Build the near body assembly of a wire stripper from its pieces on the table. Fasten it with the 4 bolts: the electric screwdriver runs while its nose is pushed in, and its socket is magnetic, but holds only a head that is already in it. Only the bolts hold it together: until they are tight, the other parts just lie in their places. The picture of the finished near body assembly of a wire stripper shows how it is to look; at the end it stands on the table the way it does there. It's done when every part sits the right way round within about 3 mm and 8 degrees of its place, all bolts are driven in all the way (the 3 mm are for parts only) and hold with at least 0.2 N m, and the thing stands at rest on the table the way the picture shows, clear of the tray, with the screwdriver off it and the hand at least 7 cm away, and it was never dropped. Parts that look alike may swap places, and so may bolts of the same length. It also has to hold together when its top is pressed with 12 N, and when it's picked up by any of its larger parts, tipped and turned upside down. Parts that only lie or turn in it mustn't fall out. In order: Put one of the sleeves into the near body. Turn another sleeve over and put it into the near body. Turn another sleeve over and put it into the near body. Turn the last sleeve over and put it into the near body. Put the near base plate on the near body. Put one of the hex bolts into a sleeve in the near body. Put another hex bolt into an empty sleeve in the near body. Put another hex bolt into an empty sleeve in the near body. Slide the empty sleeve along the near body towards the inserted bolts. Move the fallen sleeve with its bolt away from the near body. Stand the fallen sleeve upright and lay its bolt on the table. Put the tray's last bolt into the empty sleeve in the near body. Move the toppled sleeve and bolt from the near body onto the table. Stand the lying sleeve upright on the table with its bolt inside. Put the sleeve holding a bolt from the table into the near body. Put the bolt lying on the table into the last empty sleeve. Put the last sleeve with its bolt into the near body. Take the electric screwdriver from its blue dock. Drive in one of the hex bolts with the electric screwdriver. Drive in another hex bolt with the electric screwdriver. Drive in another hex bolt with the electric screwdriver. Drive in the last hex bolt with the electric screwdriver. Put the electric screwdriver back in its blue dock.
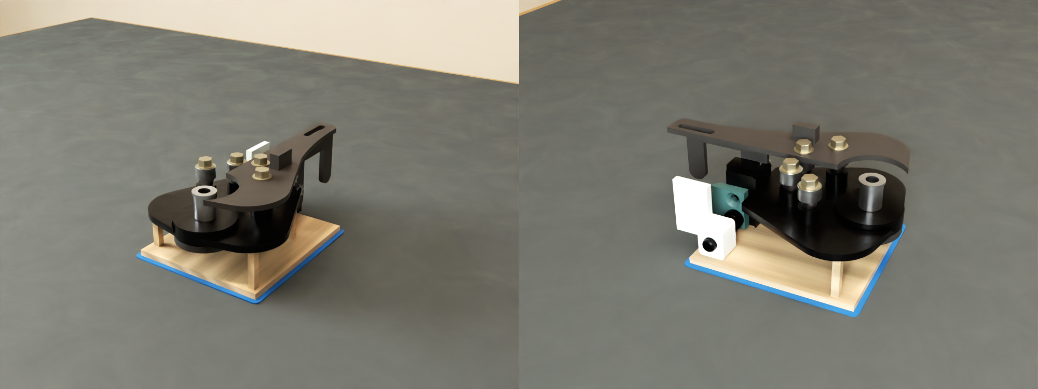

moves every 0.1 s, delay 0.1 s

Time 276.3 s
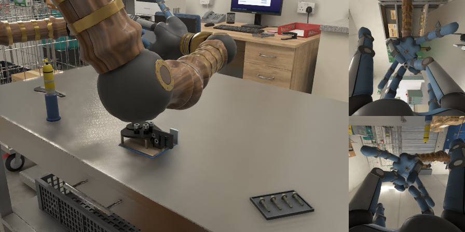C522 R474548518423500564454430445024t500478663i635500666m500522663r367500668e486541377 L473549519578500437456571445011t500516679i624500674m500485679r384500677e334542502

Ri508500494r494500495
Ri505500496r493500494
Ri503500497r493500494
hold
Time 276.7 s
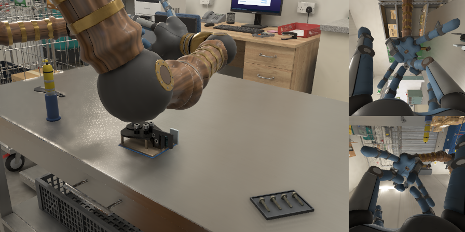C522 R474548518423500564454430445029t500475663i645500659m500524663r358500661e486541377 L473549519578500437456571445011t500516679i624500674m500485679r384500677e334542502

hold
R501499498r499500499
R505499495
R510499490
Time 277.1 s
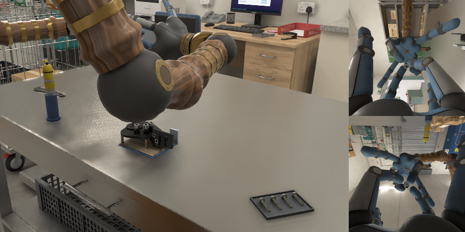C522 R474548518423500564454430445029t500475663i645500658m500524663r355500658e486541377 L473549519578500437456571445011t500516679i624500674m500485679r384500677e334542502

R518499483e507496493
R524499478
R526499476
R521499480e510495493
